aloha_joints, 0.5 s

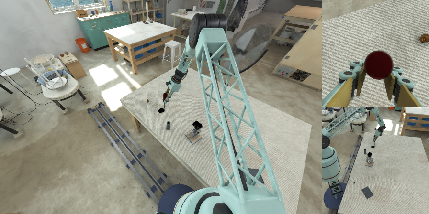R joints -15 65 82 33 44 -128, 842 350 178, -18 34 -92, 89 45 -1, 34. Torso joints 349. Base. Head 12 50. Camera 55 226 1014, 63 13 -77, 21 -98 0
[-0.261, 1.126, 1.429, 0.581, 0.766, -2.234, 0.19, 0.349, 0.000, 0.000, 0.000, 0.210, 0.874]

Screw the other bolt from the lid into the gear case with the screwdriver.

[-0.260, 1.148, 1.423, 0.592, 0.752, -2.250, 0.11, 0.349, 0.000, 0.000, 0.000, 0.209, 0.875]
